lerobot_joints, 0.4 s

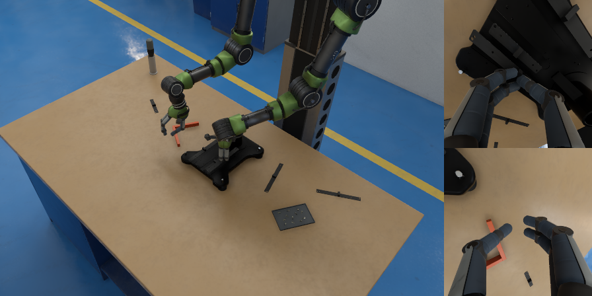R joints 11 2 86 11 -98 24, 503 -298 102, 40 -18 -90, 71 -56 43, 18, tips 0 -18 145, 12 17 146, -12 17 146. L joints -28 13 67 36 -98 63, 422 -30 78, 0 0 -100, -81 -59 0, 0, tips 0 6 145, 12 -9 146, -12 -2 144. Torso joints 778. Base. Camera 1302 764 1330, -52 -48 -71, -69 72 2
{"right_j1.pos": 11.1, "right_j2.pos": 1.6, "right_j3.pos": 86.0, "right_j4.pos": 10.7, "right_j5.pos": -98.3, "right_j6.pos": 24.4, "right_grip.pos": 14, "right_thumb_x.pos": 0.0, "right_thumb_y.pos": -18.4, "right_thumb_z.pos": 145.1, "right_index_x.pos": 11.5, "right_index_y.pos": 17.2, "right_index_z.pos": 146.3, "right_middle_x.pos": -11.5, "right_middle_y.pos": 16.6, "right_middle_z.pos": 146.4, "left_j1.pos": -27.6, "left_j2.pos": 12.8, "left_j3.pos": 66.5, "left_j4.pos": 35.8, "left_j5.pos": -97.8, "left_j6.pos": 62.8, "left_grip.pos": 0, "left_thumb_x.pos": 0.0, "left_thumb_y.pos": 6.3, "left_thumb_z.pos": 145.1, "left_index_x.pos": 11.5, "left_index_y.pos": -9.1, "left_index_z.pos": 146.4, "left_middle_x.pos": -11.5, "left_middle_y.pos": -2.1, "left_middle_z.pos": 143.7, "t1.pos": 777.8, "forward.pos": 0.0, "left.pos": 0.0, "turn_left.pos": 0.0}

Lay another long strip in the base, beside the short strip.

{"right_j1.pos": 11.1, "right_j2.pos": 1.6, "right_j3.pos": 86.1, "right_j4.pos": 10.8, "right_j5.pos": -98.3, "right_j6.pos": 24.4, "right_grip.pos": 15, "right_thumb_x.pos": 0.0, "right_thumb_y.pos": -18.4, "right_thumb_z.pos": 145.0, "right_index_x.pos": 11.5, "right_index_y.pos": 18.1, "right_index_z.pos": 146.3, "right_middle_x.pos": -11.5, "right_middle_y.pos": 16.4, "right_middle_z.pos": 146.3, "left_j1.pos": -28.6, "left_j2.pos": 11.1, "left_j3.pos": 68.3, "left_j4.pos": 34.3, "left_j5.pos": -94.8, "left_j6.pos": 63.1, "left_grip.pos": 0, "left_thumb_x.pos": 0.0, "left_thumb_y.pos": -3.3, "left_thumb_z.pos": 140.5, "left_index_x.pos": 11.5, "left_index_y.pos": 4.3, "left_index_z.pos": 140.2, "left_middle_x.pos": -11.5, "left_middle_y.pos": 1.4, "left_middle_z.pos": 142.0, "t1.pos": 777.8, "forward.pos": 0.1, "left.pos": 0.1, "turn_left.pos": 0.0}
